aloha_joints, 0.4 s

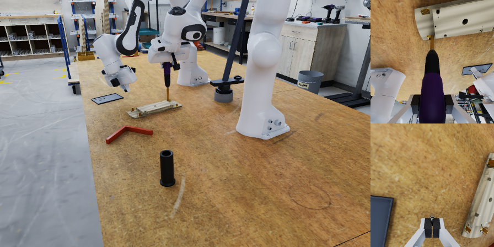R joints 20 23 1 129 19 47 -27, 486 -159 70, -36 11 -93, -50 81 29, 2. L joints 32 -6 33 152 61 14 -78, 299 -47 204, 4 -46 -89, 100 8 0, 34. Camera 692 1173 509, -33 -84 -44, -93 37 0
[0.551, -0.099, 0.569, 2.646, 1.064, 0.250, -1.356, 0.43, 0.353, 0.398, 0.025, 2.258, 0.325, 0.815, -0.470, 0.02]

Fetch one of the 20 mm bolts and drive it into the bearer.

[0.556, -0.087, 0.569, 2.643, 1.087, 0.236, -1.378, 0.00, 0.407, 0.485, 0.064, 2.156, 0.510, 1.091, -0.020, 0.00]
